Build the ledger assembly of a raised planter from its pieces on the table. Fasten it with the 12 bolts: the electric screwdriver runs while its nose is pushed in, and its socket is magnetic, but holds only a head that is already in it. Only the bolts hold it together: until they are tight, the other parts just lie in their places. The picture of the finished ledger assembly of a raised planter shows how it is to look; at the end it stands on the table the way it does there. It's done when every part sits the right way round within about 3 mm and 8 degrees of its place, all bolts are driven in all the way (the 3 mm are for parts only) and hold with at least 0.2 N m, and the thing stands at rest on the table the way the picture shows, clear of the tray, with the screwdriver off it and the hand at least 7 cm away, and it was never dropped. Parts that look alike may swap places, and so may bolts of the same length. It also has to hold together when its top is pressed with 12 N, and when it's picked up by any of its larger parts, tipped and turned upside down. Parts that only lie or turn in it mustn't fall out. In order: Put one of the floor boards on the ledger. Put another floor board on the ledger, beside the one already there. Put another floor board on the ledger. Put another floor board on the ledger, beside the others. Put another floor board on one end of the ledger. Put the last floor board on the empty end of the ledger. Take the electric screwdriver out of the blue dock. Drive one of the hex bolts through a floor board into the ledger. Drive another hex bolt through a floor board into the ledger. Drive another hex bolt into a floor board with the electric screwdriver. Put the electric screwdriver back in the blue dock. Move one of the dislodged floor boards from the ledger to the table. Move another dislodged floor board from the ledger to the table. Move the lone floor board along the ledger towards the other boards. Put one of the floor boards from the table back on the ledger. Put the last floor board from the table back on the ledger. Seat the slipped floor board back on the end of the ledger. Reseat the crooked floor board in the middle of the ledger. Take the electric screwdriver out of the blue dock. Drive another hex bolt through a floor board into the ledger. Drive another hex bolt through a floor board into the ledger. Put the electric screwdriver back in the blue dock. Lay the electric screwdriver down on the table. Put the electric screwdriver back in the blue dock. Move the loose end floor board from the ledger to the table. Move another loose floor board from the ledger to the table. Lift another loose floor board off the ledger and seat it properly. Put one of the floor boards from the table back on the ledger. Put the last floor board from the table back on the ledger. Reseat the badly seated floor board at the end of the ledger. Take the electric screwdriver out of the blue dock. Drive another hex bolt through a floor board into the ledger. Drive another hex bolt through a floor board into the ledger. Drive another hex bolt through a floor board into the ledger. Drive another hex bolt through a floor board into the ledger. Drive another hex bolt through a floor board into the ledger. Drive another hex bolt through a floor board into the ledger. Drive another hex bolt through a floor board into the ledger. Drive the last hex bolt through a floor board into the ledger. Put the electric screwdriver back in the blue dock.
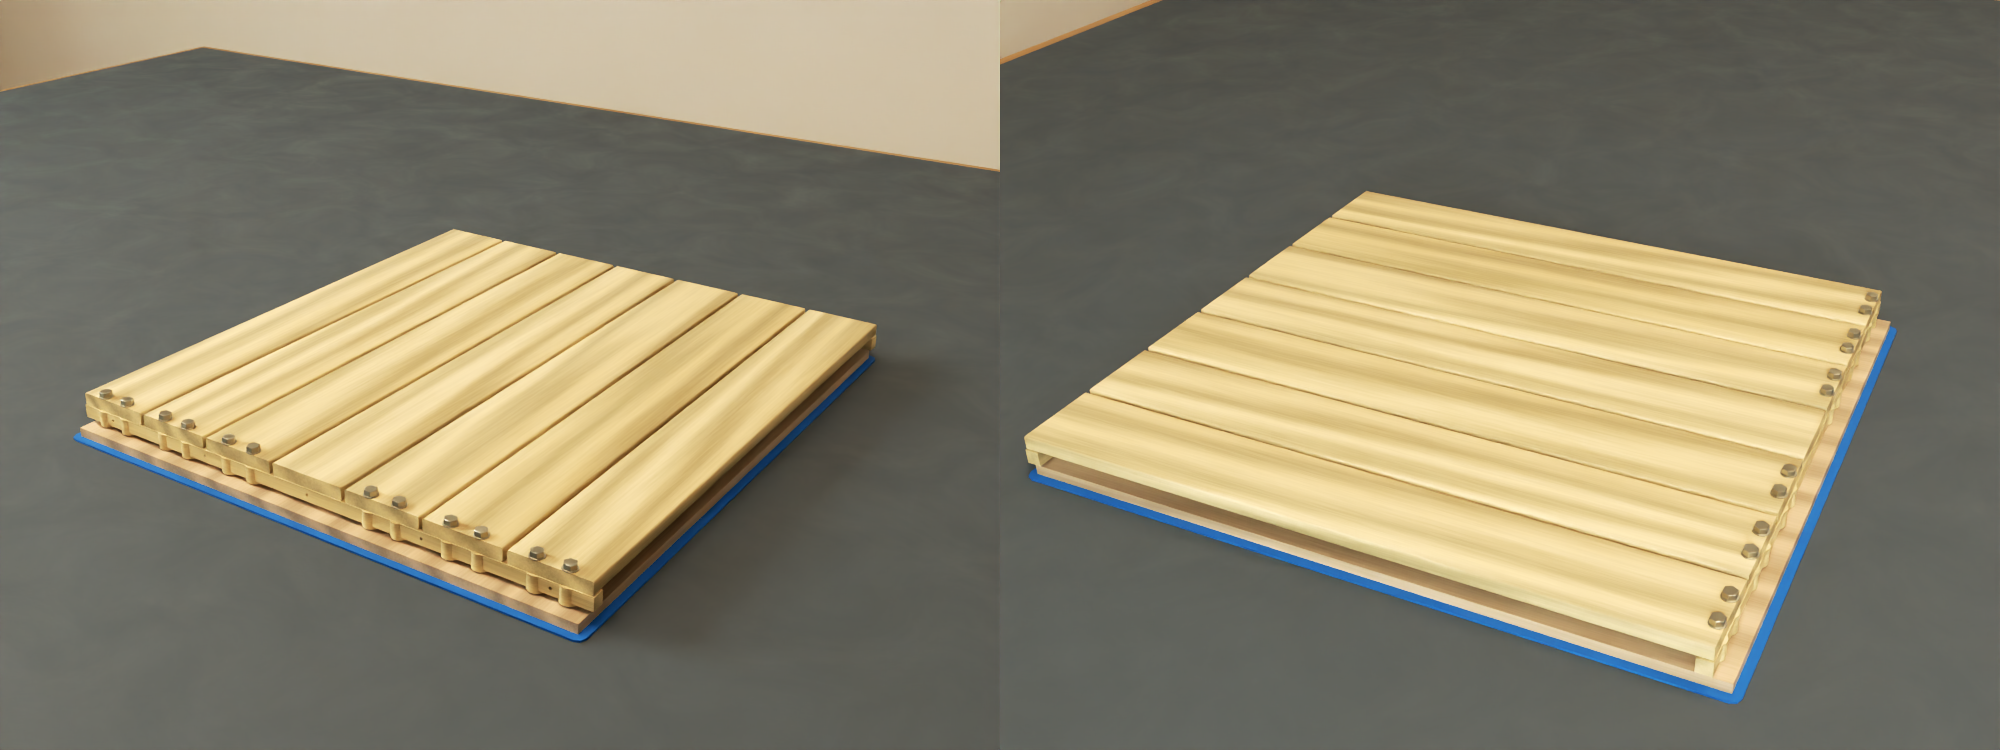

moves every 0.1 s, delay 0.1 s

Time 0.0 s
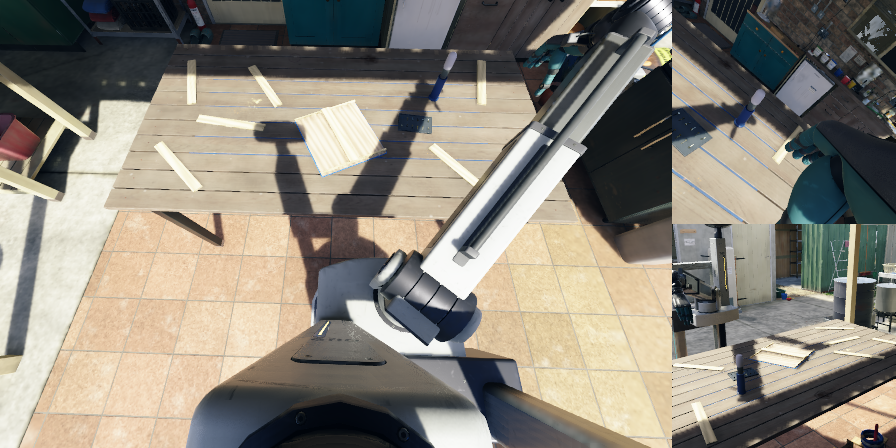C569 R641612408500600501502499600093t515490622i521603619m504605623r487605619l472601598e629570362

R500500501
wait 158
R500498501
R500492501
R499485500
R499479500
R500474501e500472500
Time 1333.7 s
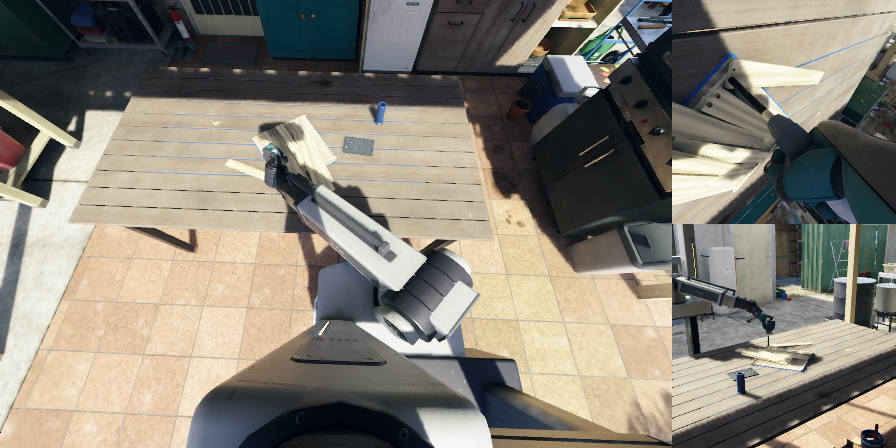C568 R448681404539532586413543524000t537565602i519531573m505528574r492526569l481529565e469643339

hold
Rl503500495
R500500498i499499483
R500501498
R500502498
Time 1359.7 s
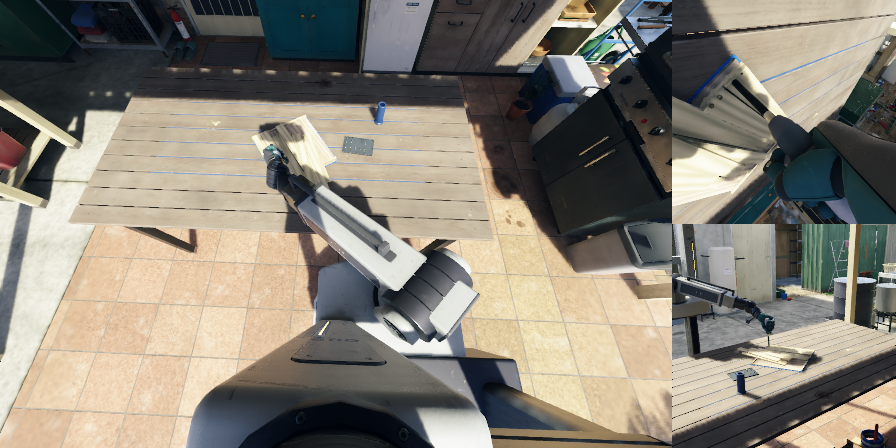C569 R448683400538531587412542523000t537565602i519531574m505528574r492526569l481529564e469645335

hold
hold
hold
hold
hold
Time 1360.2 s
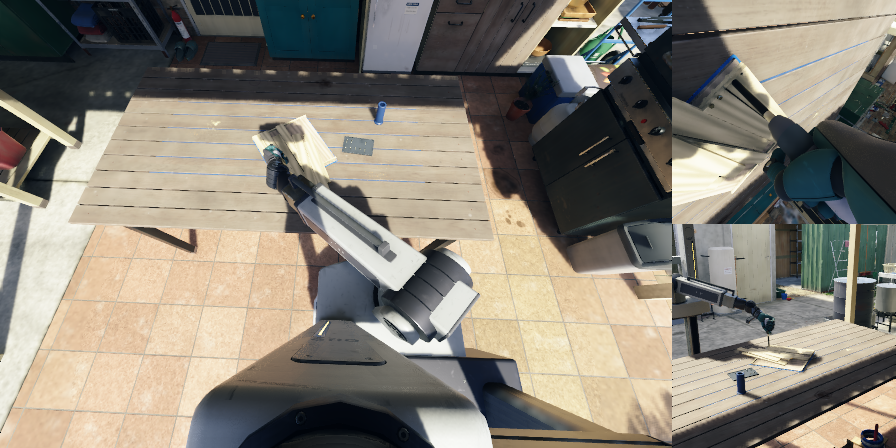C568 R448682404538531587412542523000t537565602i519531574m505528574r492526569l481529564e470644339

Rt497507496i500498481
hold
hold
hold
hold
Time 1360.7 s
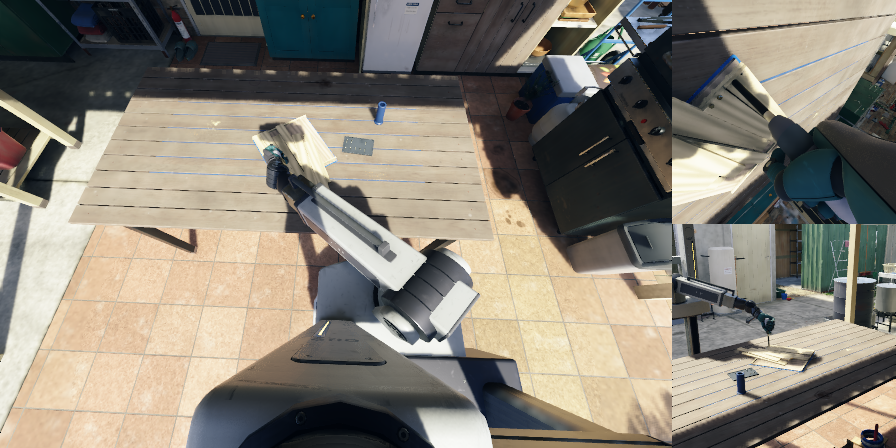C568 R448682404538531587412542523000t538565602i519531574m505528574r492526569l481529564e470644339

hold
hold
hold
Ri499499481
hold
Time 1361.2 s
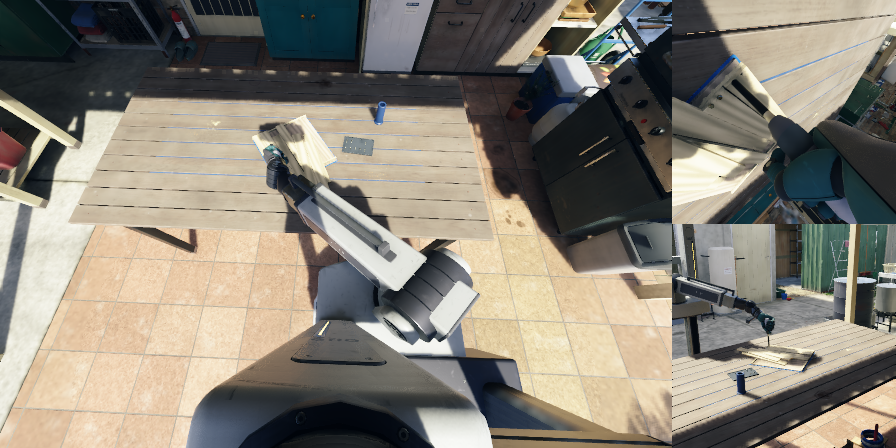C569 R448683400538531587412542523000t538565602i519531574m505528574r492526569l481529564e469645335

hold
hold
hold
hold
hold
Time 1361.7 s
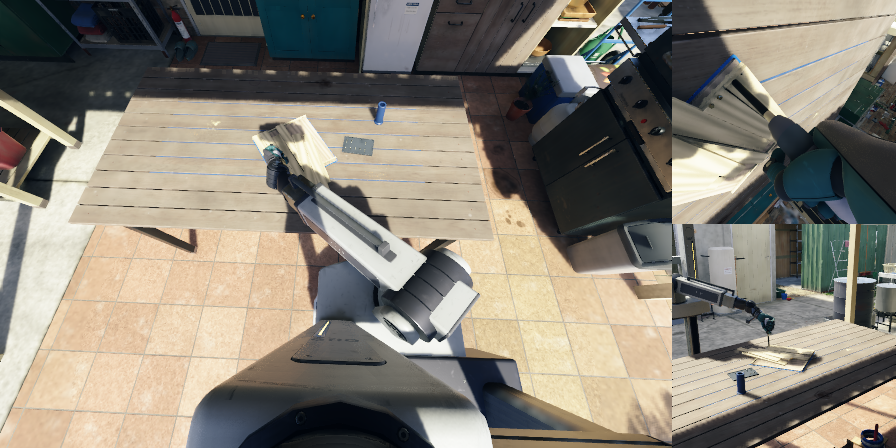C569 R448683400538531587412542523000t538565602i519531574m505528574r492526569l481529564e469645335

hold
hold
hold
hold
hold
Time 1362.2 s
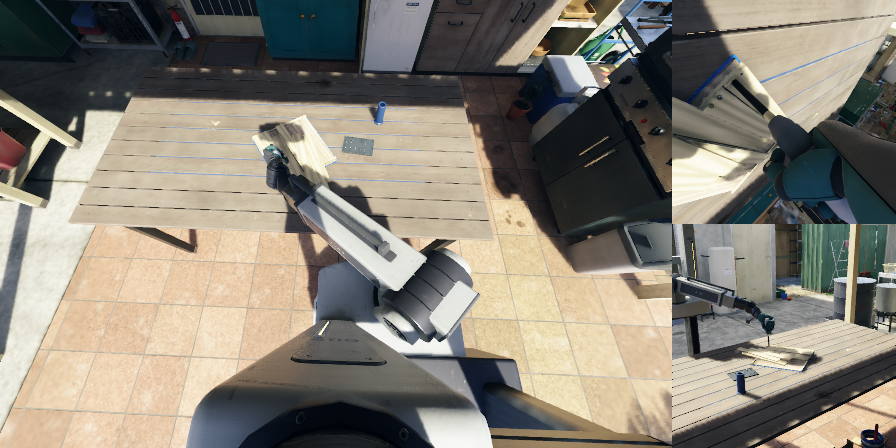C569 R448683400538531587412542523000t538565602i519531574m505528574r492526569l481529564e469645335

hold
hold
hold
hold
hold
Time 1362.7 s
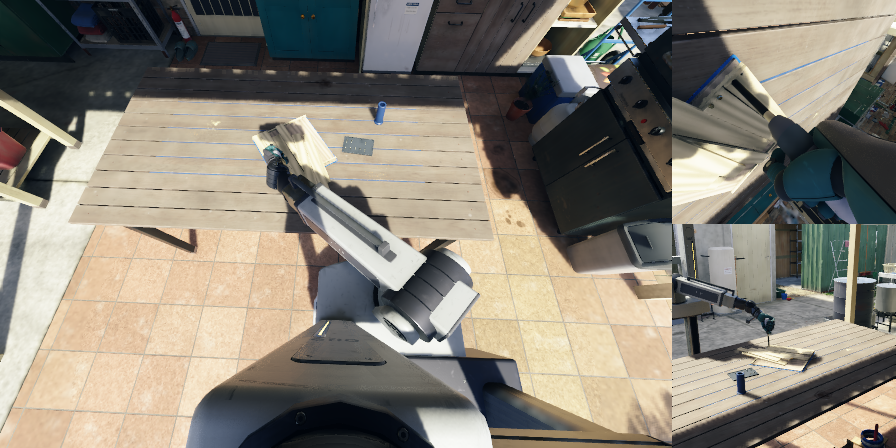C569 R448683400538531587412542523000t538565602i519531574m505528574r492526569l481529564e469645335

hold
hold
hold
hold
hold
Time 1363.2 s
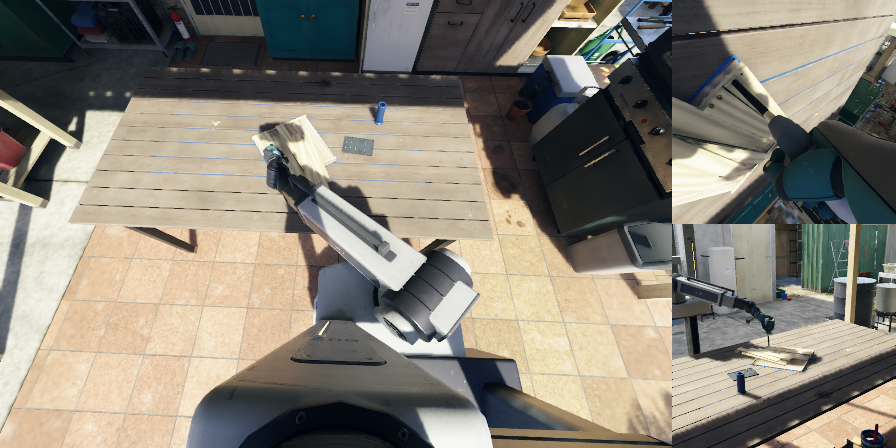C569 R448683400538531587412542523000t538565602i519531573m505528574r492526569l481529564e469645335

hold
hold
Rt496508496
hold
hold
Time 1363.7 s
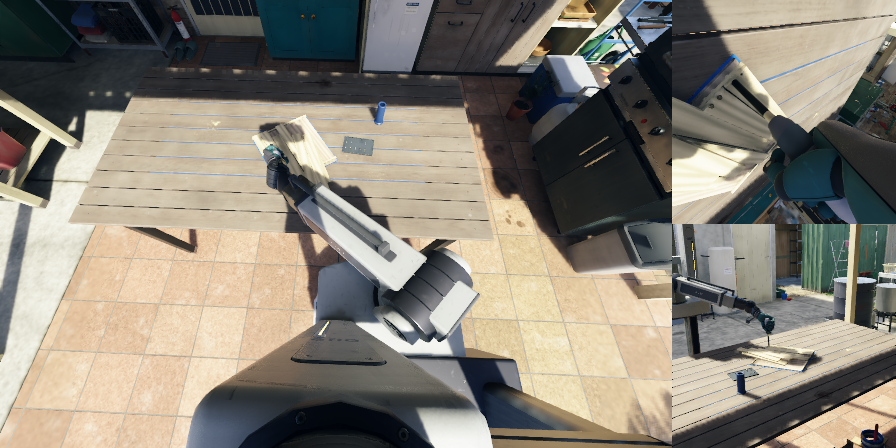C569 R448683400538531587412542523000t538565602i519531574m505528574r492526569l481529564e469645335

Rt496508495
hold
hold
hold
hold
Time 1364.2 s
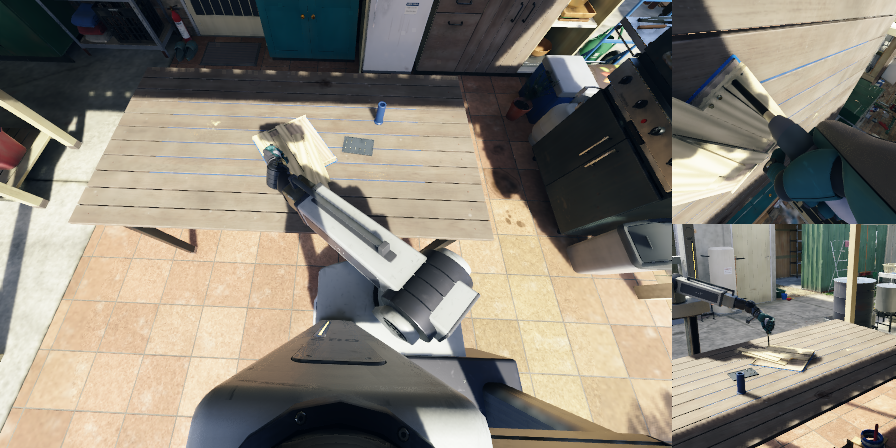C569 R448683400538531587412542523000t537565602i519531574m505528574r492526569l481529564e469645335

Rt495508495
Rt497508495
hold
hold
hold
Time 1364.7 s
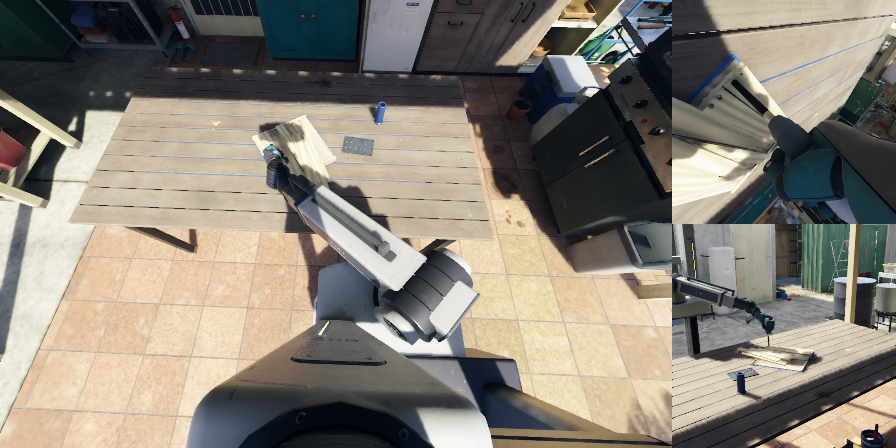C569 R448683400538531587412542523000t537565601i519531573m505528574r492526569l481529564e469645335

hold
Rt495508496
hold
Rt497508496
Rt497508495
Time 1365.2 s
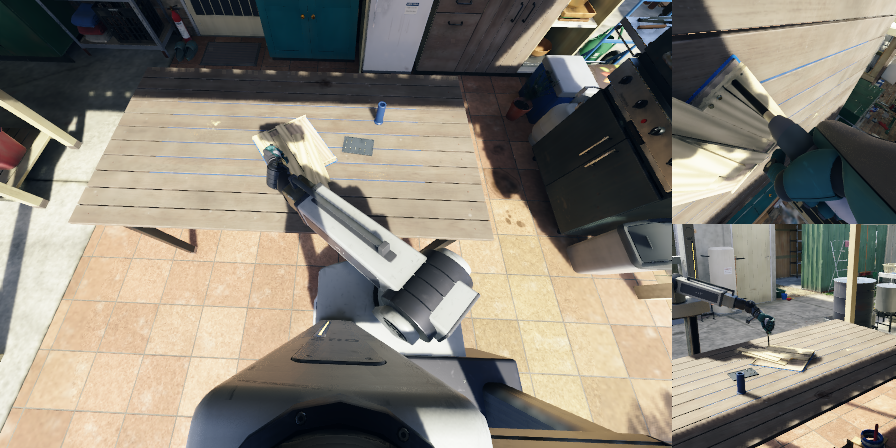C569 R448683400538531587412542523000t537565602i519531574m505528574r492526569l481529564e469645335

hold
hold
hold
hold
hold
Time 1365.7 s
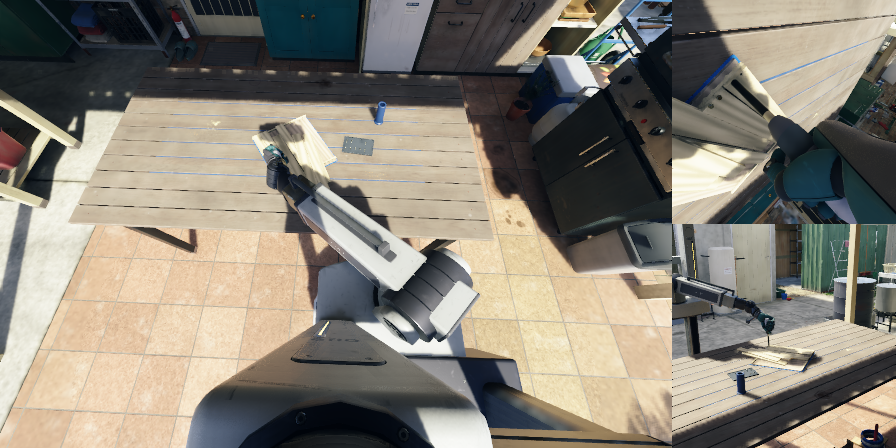C569 R448683400538531587412542523000t537565602i519531574m505528574r492526569l481529564e469645335

Ri500498481
hold
hold
hold
Rt497508495
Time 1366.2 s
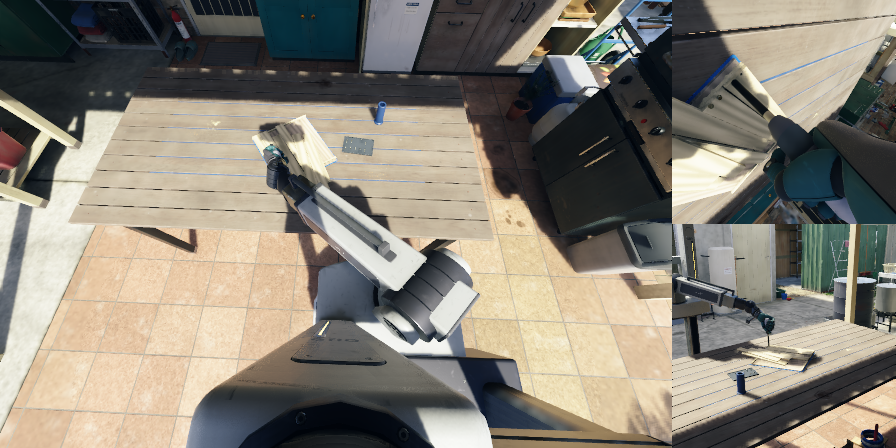C569 R448683400538531587412542523000t537565602i519531574m505528574r492526569l481529564e469645335

hold
hold
hold
hold
hold
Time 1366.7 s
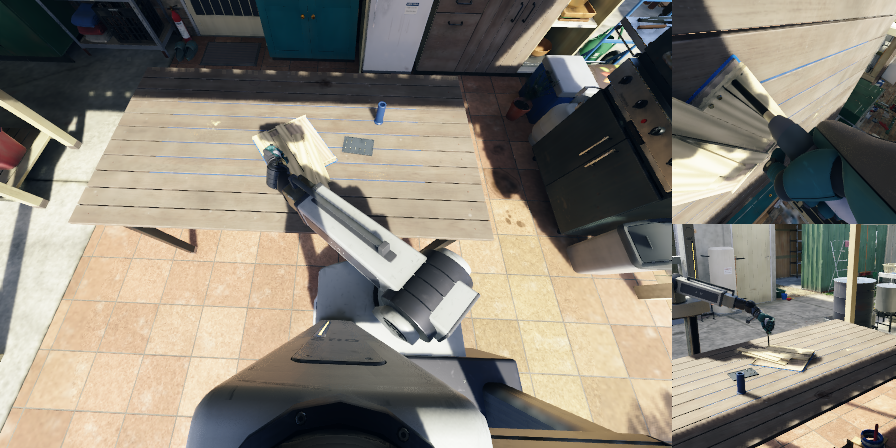C569 R448683400538531587412542523000t538565602i519531573m505528574r492526569l481529564e469645335

Ri499499481
hold
hold
hold
hold
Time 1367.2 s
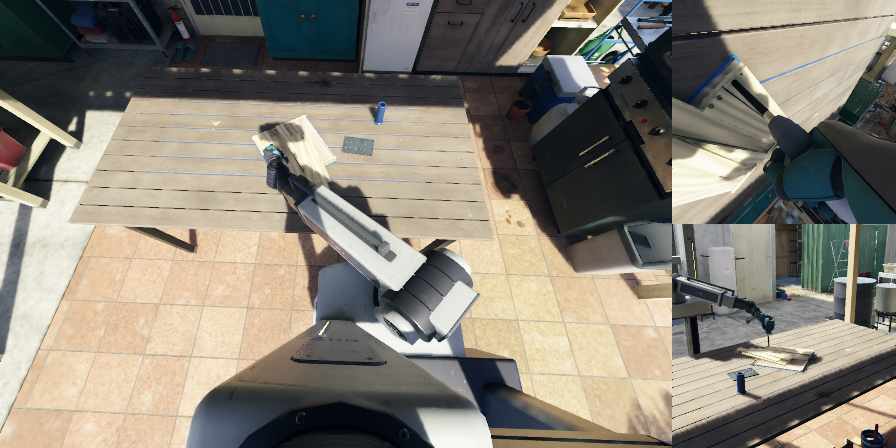C569 R448683400538531587412542523000t538565602i519531573m505528574r492526569l481529564e469645335

hold
hold
hold
hold
hold
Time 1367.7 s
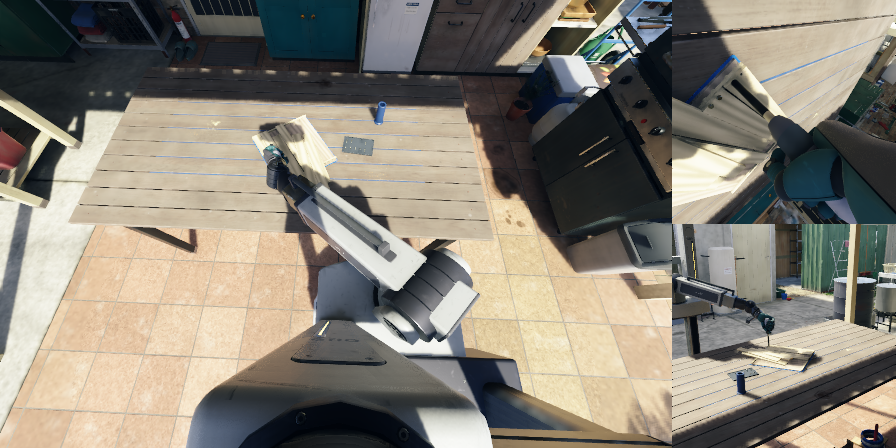C569 R448683400538531587412542523000t538565602i519531573m505528574r492526569l481529564e469645335

hold
hold
hold
hold
hold
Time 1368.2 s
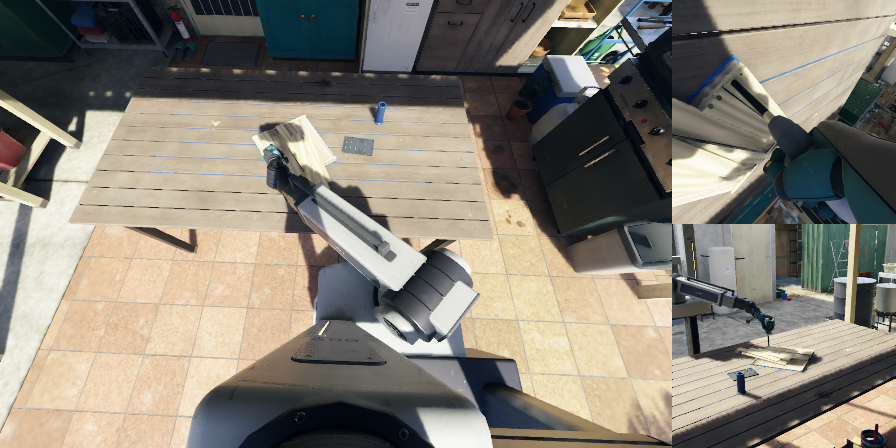C569 R448683400538532587412542523000t538565601i519531573m505528574r492526569l481529564e469645335

hold
hold
hold
hold
Ri500499481
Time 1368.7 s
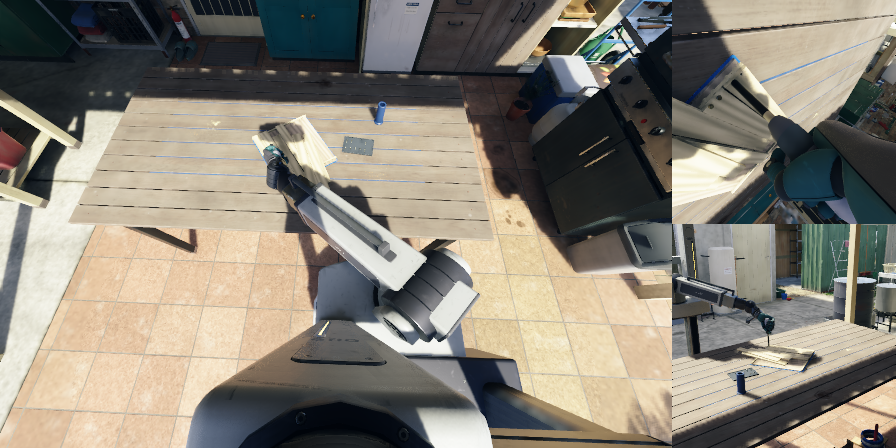C569 R448683400538532587412542523000t538565601i519531573m505528574r492526569l481529564e469645335

hold
hold
hold
hold
hold
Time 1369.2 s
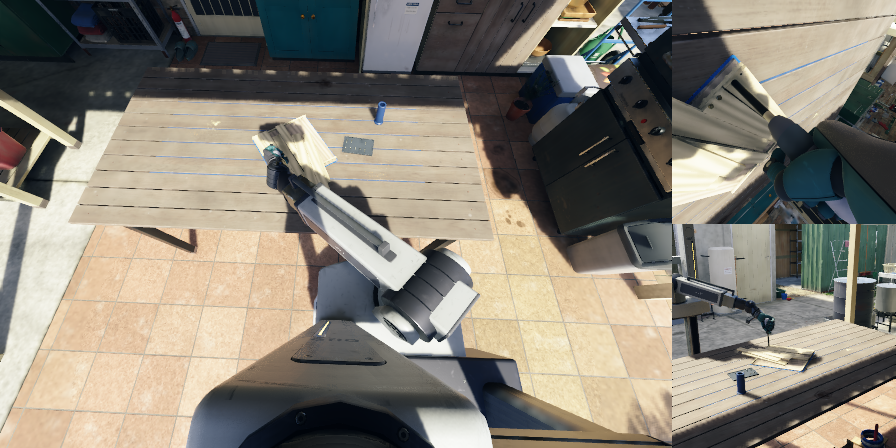C569 R448683400538531587412542523000t538565601i519531573m505528574r492526569l481529564e470645335

hold
hold
hold
hold
Rl503500497
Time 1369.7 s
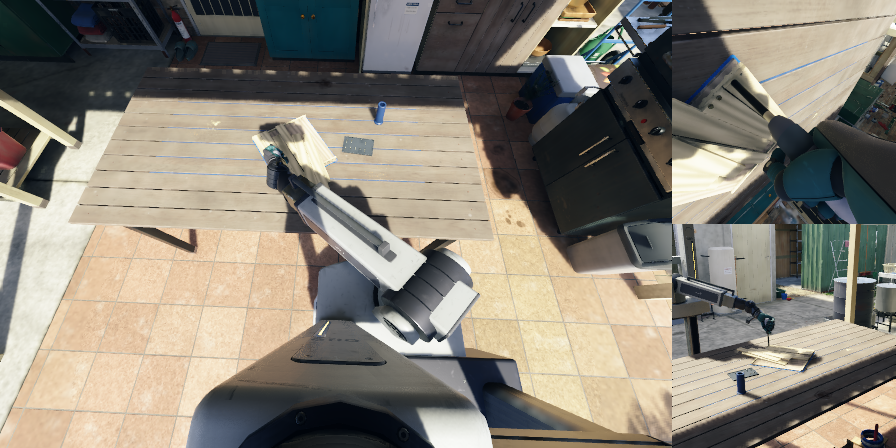C569 R448683400538531587412542523000t538565601i519531573m505528574r492526569l481529564e469645335

hold
hold
hold
hold
Ri499499481
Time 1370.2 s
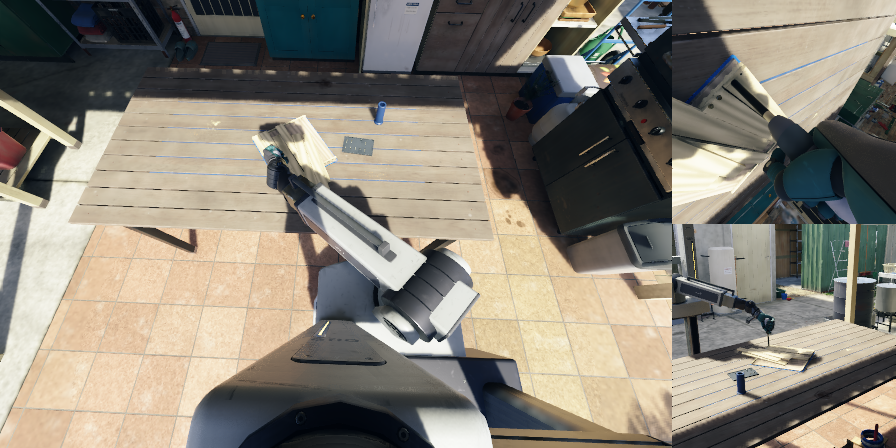C569 R448683400538531587412542523000t538565601i519531573m505528574r492526569l481529564e469645335

hold
hold
hold
hold
hold
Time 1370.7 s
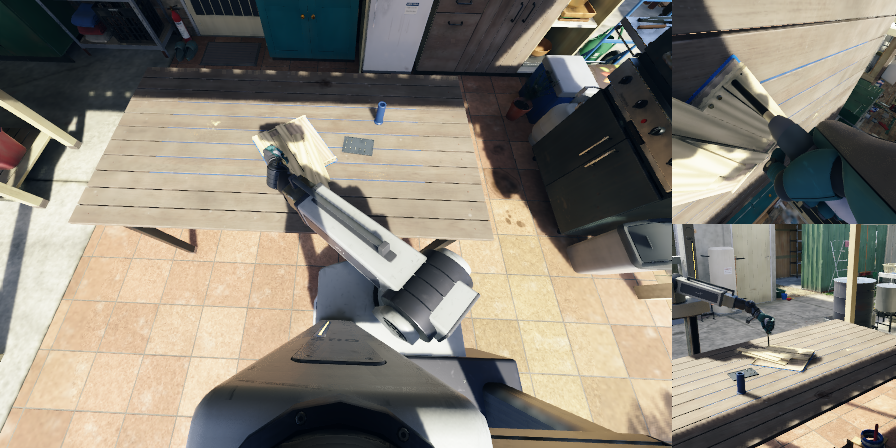C569 R448683400538531587412542523000t538565602i519531573m505528574r492526569l481529564e469645335

hold
hold
hold
hold
hold
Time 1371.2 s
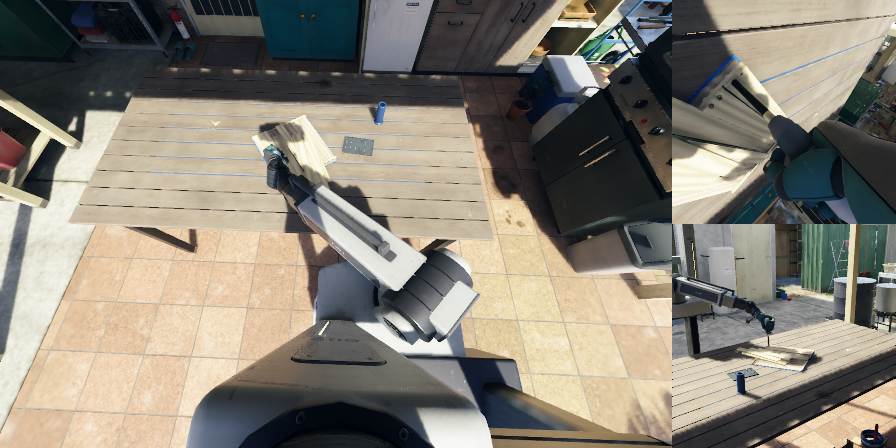C569 R448683400538531587412542523000t538565602i519531573m505528574r492526569l481529564e469645335

Rl503501497
hold
R499499502
hold
R500498501
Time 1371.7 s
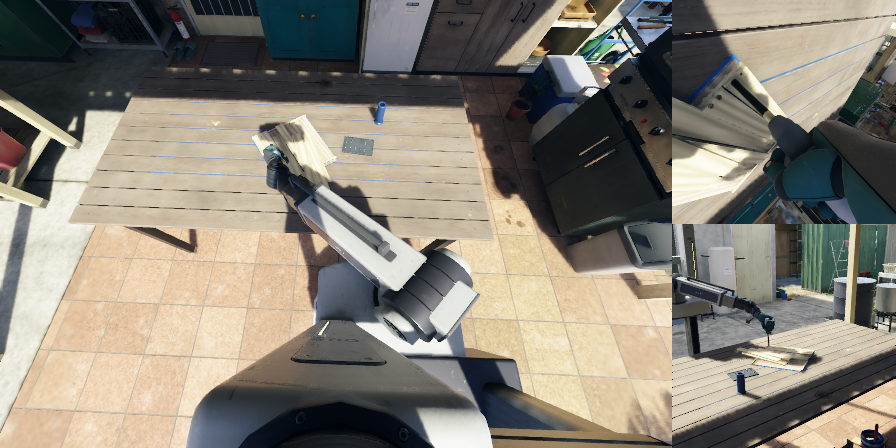C569 R448683400538531587412542523000t538565601i519531573m505528574r492526569l481529565e469645335

hold
hold
hold
hold
hold
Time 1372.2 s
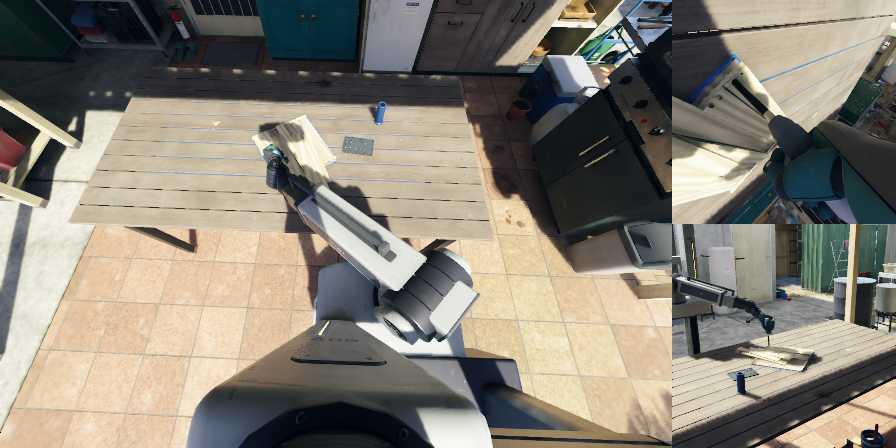C568 R448681404538531587412542523000t538565601i519531573m505528574r492526569l481529565e470643339

hold
hold
Rt496508496
hold
R501499501
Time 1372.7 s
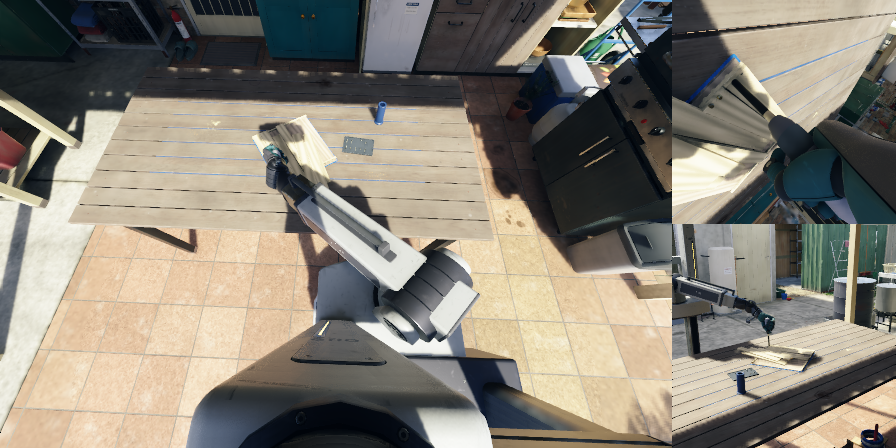C568 R448681404538531587412542523000t537565602i519531573m505528574r492526569l481529565e470643339

R501499501
hold
hold
hold
hold
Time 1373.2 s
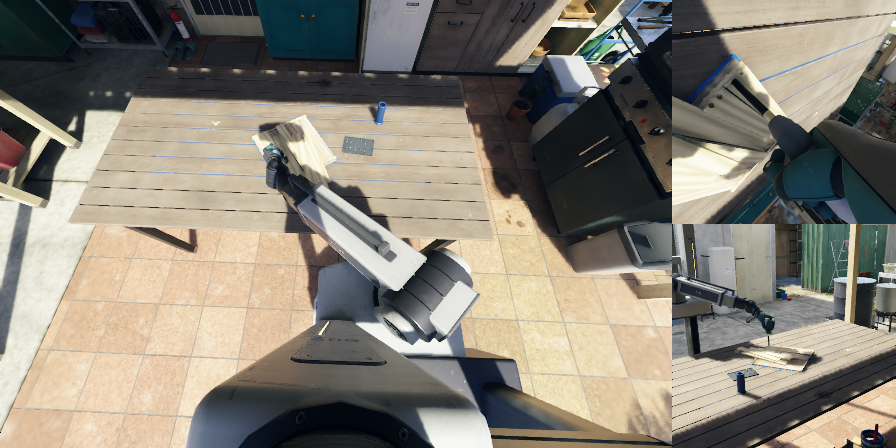C568 R448681404538531587412542523000t537565602i519531573m505528574r492526569l481529565e470643339

hold
Rl503500496
Rt496508495
R501499500
Ri500498482
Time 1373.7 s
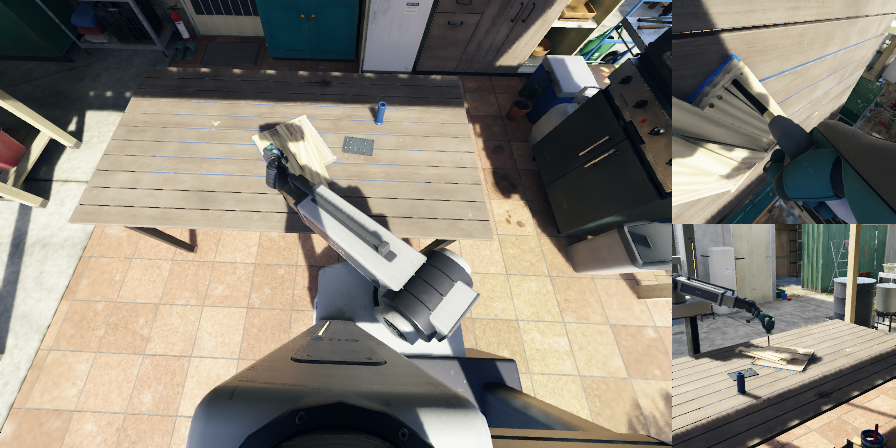C568 R448681404538531587412542523000t537565602i519532573m505528574r492526569l481529564e470643339

R501498500
Rt497508495
hold
Rt496508495
hold
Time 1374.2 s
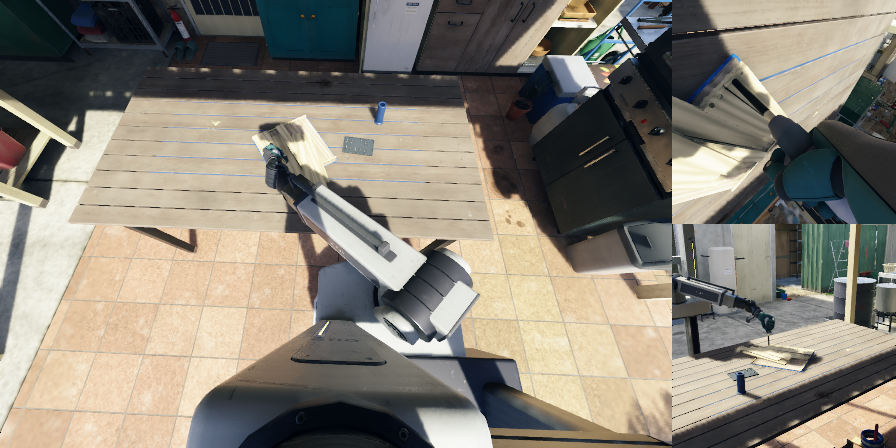C568 R449680404539531587413542524000t537565602i519531574m505528574r492526569l481529564e470642339

Rl503501496
hold
hold
hold
hold
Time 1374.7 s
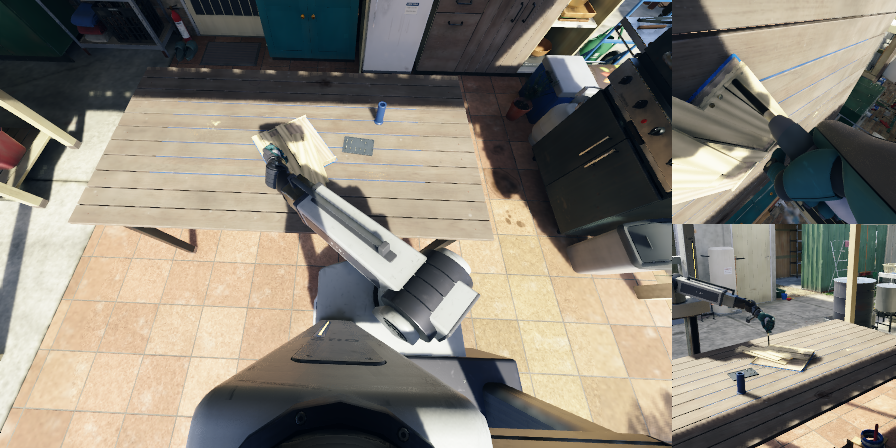C568 R449680404539531587413542524000t537566601i519531574m505528574r492526569l481529564e470642339

hold
Ri499499481
hold
Rt497507496
hold
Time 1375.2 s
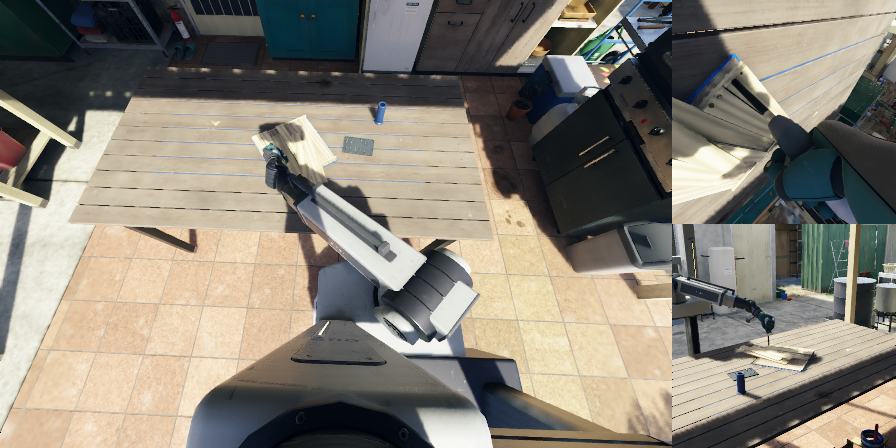C568 R449680404539531587412542524000t537565601i519531573m505528574r492526569l481529564e470642339

hold
hold
hold
hold
hold
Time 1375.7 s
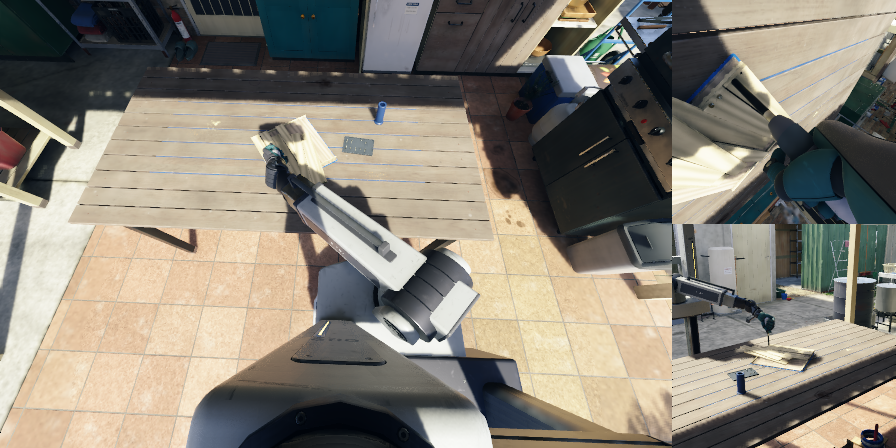C568 R449680404539531587413542524000t537565602i519531573m505528574r492526569l481529564e470642339

Rl503500496
hold
hold
hold
Ri499498482
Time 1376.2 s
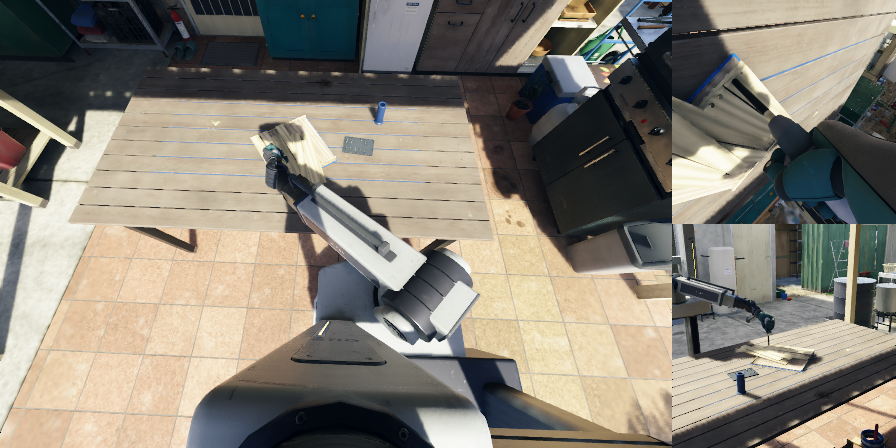C568 R449680404539531587413542524000t537565602i519531573m505528574r492526569l481529564e470642339

hold
hold
hold
hold
hold
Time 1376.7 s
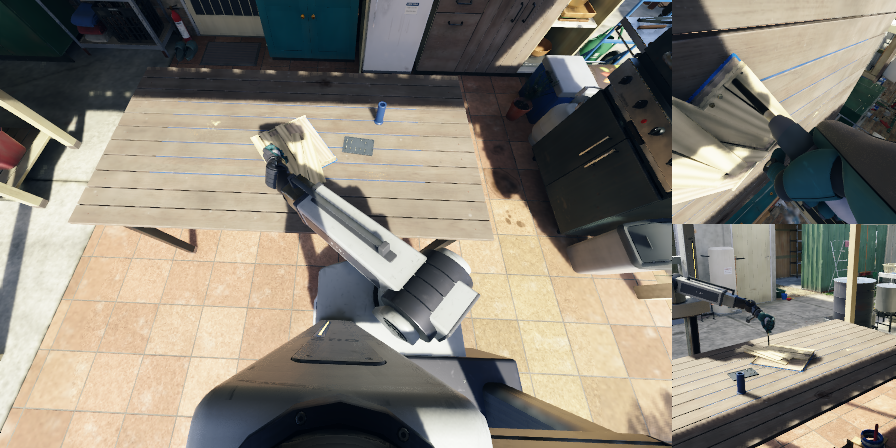C568 R449680404539531587412542524000t537565602i519531573m505528574r492526569l481529564e470642339

hold
hold
hold
hold
hold
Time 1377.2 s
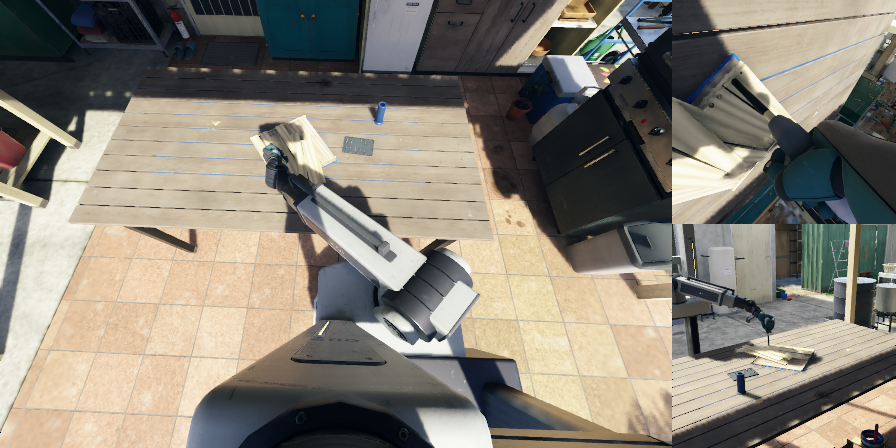C568 R449680404539532587412542524000t537565602i519531573m505528574r492526569l481529564e470642339

Rt497507496
hold
hold
hold
hold
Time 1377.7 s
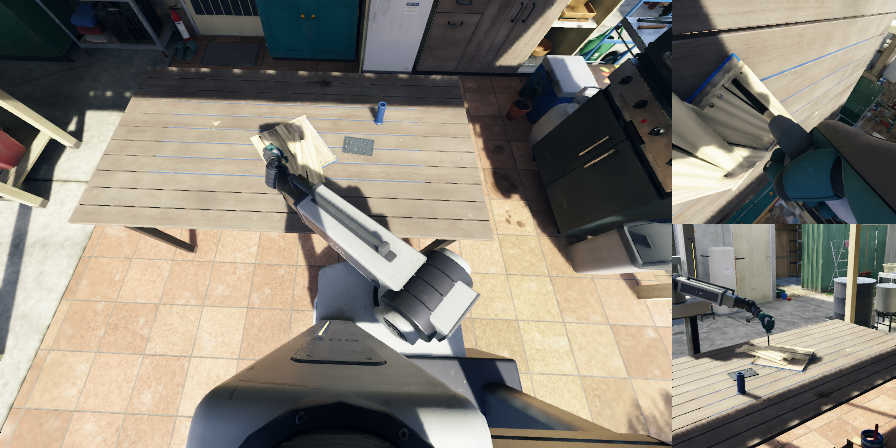C568 R449680404539532587412542524000t537565602i519531573m505528574r492526569l481529564e470642339

hold
hold
hold
hold
Rt496508496
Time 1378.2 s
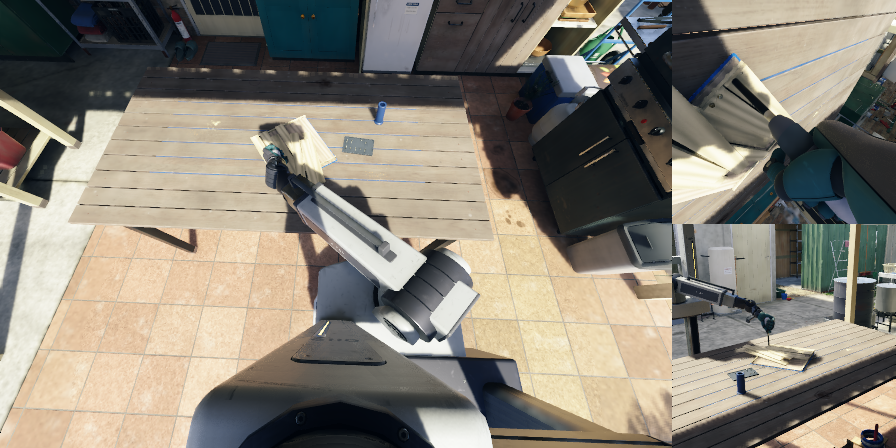C568 R449680404539531587413542524000t537565602i519531573m505528574r492526569l481529564e470642339

Rt497507496
hold
R501500501
R501501501
R501502501
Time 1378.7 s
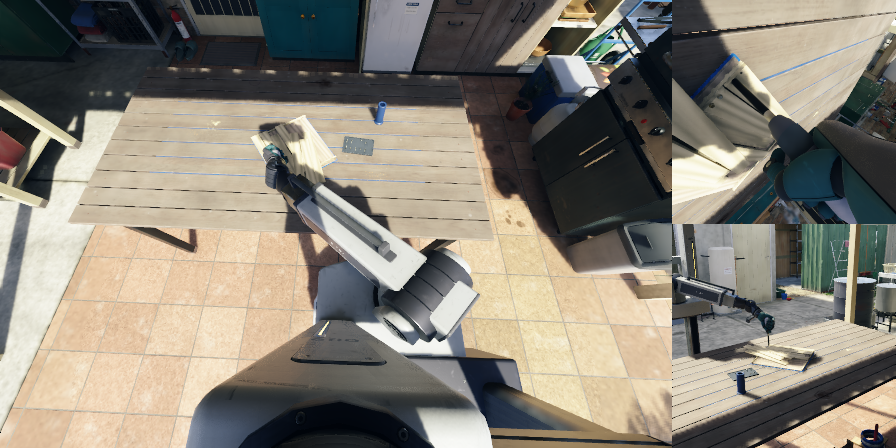C568 R449681404539531587413542524000t538565602i519531573m505528574r492526569l481529564e470643339

hold
Ri500498482
R500500501
hold
hold
